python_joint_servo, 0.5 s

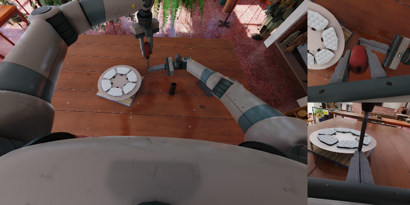R joints 52 16 -69 47 -36 64 -106, 674 56 94, -9 98 -18, 100 9 0, 0. L joints 85 19 -84 82 -95 94 -88, 674 69 238, -1 0 -100, 49 -87 0, 36. Torso joints 764. Base. Camera 119 3 707, 43 2 -90, 5 -100 0
right.servo_j([0.904, 0.278, -1.207, 0.817, -0.623, 1.113, -1.851])
right.gripper.move(0.000)
left.servo_j([1.476, 0.339, -1.466, 1.431, -1.665, 1.633, -1.543])
left.gripper.move(0.036)
torso.move(0.764)
base.move(0.000, 0.000, 0.000)

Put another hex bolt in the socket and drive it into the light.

right.servo_j([0.903, 0.277, -1.203, 0.816, -0.619, 1.119, -1.854])
left.servo_j([1.480, 0.339, -1.465, 1.435, -1.664, 1.635, -1.542])
left.gripper.move(0.000)
